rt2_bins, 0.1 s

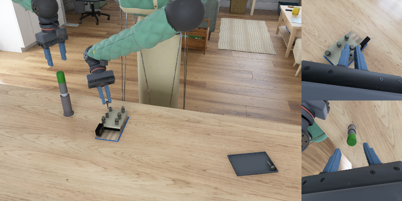R 557 -268 265, 0 0 -100, 94 -34 0, 56. L 570 -67 112, 62 46 -64, 58 -81 -2, 14. Base. Camera 1413 334 721, -81 -21 -55, -24 97 0

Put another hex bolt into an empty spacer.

0 128 128 128 128 128 128 126 128 127 125 128 128 128 235 128 128 128
